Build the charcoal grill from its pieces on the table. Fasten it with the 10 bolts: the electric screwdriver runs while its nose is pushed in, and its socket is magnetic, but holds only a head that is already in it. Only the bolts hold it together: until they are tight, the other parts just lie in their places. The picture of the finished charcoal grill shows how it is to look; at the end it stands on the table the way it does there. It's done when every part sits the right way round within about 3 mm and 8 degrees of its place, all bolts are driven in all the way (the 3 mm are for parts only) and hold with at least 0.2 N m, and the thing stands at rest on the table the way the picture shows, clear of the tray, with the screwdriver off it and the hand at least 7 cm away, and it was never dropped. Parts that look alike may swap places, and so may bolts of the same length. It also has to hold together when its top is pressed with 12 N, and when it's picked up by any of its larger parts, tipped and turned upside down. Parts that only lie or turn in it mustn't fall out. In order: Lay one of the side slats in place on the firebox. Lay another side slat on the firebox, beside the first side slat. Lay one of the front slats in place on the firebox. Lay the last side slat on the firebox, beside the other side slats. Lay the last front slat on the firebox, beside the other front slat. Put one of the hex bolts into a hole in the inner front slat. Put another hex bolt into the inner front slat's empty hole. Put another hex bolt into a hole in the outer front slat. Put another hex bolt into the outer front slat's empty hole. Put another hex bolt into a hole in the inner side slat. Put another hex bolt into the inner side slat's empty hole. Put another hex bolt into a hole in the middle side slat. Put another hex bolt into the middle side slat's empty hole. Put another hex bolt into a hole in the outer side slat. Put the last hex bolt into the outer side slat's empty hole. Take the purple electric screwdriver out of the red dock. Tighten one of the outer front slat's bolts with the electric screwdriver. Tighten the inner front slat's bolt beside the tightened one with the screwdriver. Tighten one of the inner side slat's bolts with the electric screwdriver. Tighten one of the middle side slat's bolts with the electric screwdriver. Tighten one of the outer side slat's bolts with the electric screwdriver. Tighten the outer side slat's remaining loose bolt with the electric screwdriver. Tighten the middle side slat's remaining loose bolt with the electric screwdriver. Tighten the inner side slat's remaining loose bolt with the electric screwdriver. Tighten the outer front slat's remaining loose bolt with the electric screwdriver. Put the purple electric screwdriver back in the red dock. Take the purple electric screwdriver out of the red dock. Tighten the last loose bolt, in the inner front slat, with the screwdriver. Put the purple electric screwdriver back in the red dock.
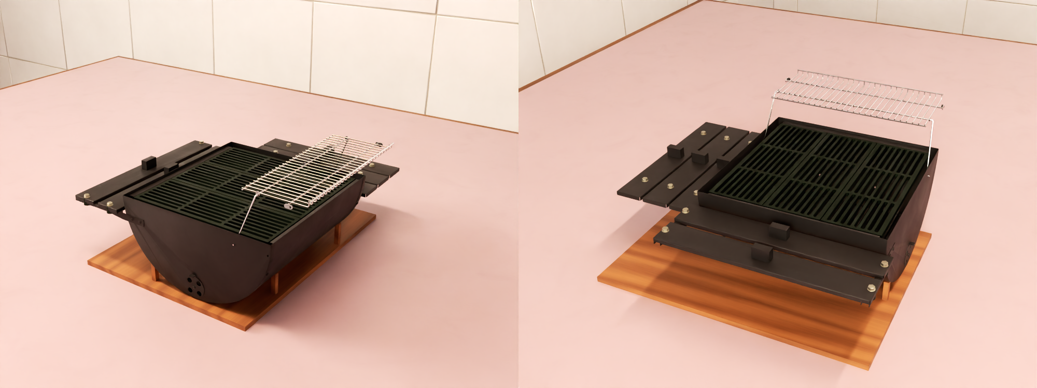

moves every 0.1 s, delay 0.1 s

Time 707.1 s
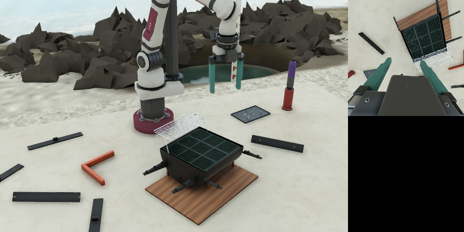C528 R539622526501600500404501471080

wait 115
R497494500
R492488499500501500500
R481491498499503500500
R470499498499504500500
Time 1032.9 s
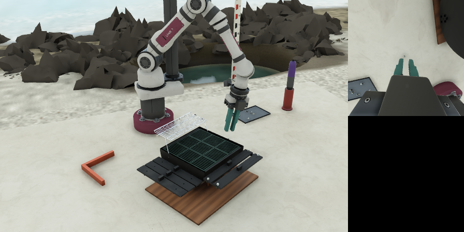C528 R549680560485599501405486472014

R500502500499512491500
R500504500500509493500
R500503500500505497500
hold
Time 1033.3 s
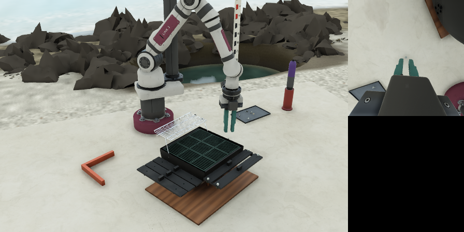C528 R549682560500600500400500491014

hold
hold
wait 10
R500505500
R499510501
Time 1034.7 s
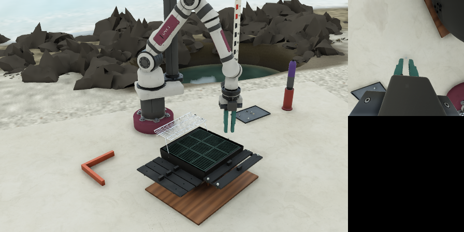C528 R549682560500600500400500492014

R499512500
R500511500
R501509500
R500506500
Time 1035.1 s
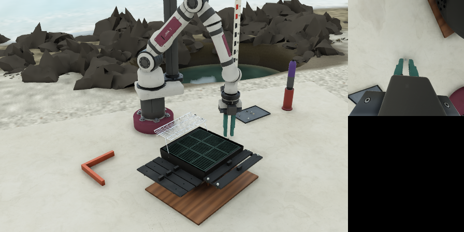C528 R549687560500600500400500492014

R500504499
R500503500
hold
hold
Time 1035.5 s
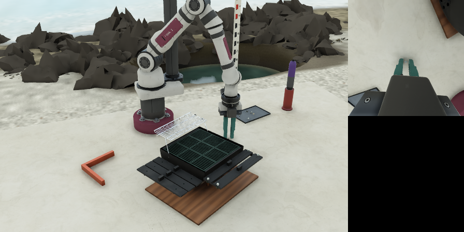C528 R549689560500600500400500492014

hold
R500500500500500500497
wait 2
R500500500500500500497
hold
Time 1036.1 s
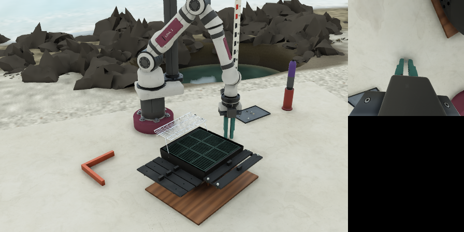C528 R549689560500600500400500492011

R500500500500500500497
hold
hold
hold
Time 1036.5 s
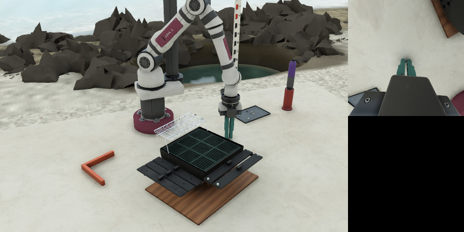C528 R549689560500600500400500492005

R500501500
R500502500500500500507
hold
R500502500
hold
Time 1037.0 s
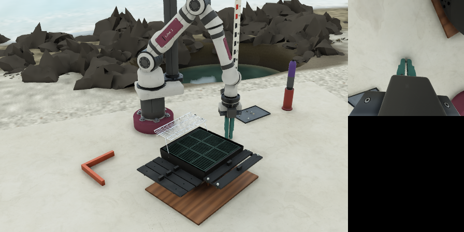C528 R549689560500600500400500492005

hold
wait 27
R500501500500500500504
R499493500500499500500
R499483498500498500500
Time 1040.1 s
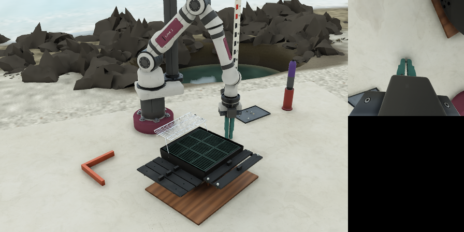C528 R549689560500600500400500492005

R497475493500494500500
R494471486500488500500
R490470479500482501500
R488470473500477501500
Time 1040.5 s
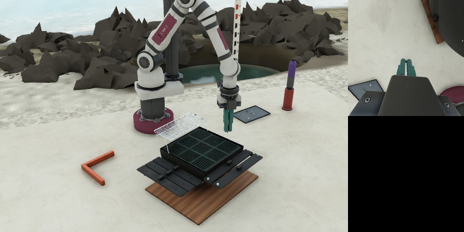C528 R547677556501600500402501479005

R486470469499473501500
R485471467499471501500
R485474467499470501500
R486476467499470501500
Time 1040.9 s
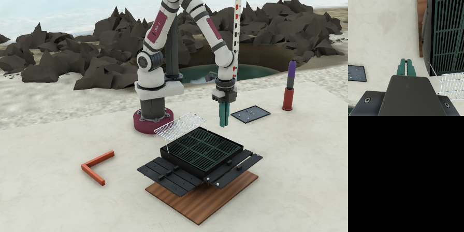C528 R541664543501600501419502441005

R486478466499469501500
R485479464499469501500
R484480464499468501500
R483482464499468501500
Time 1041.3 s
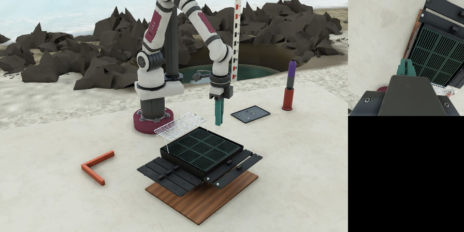C528 R534655528501600501454501411005

R482483463499468501500
R483484463499467501500
R484486464499466500500
R484488465499467500500
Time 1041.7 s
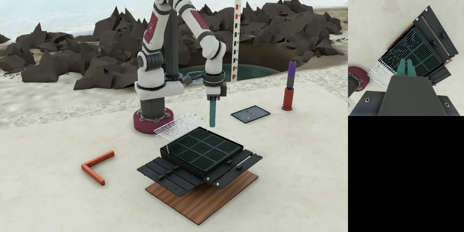C528 R527647512500600501501501400005

R482491463499467501500
R481494462499466501500
R481499461499466500500
R481503460499466500500
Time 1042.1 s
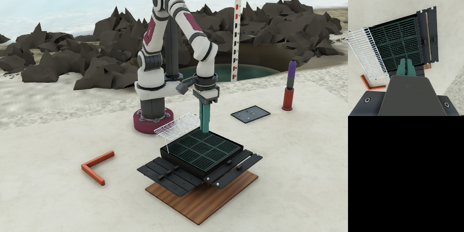C528 R520644496500600501550501413005

R482510462499467500500
R483517466499469500500
R486524472498475500500
R490530479498481500500
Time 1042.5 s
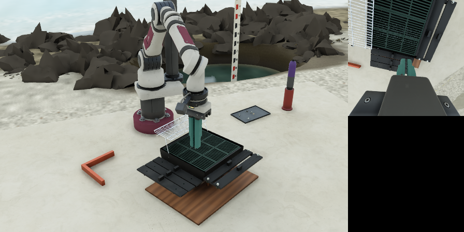C528 R512649481500600502584501445005

R493531486499486500500
R496528491499492500500
R498525495499496500500
R499522497499498500500
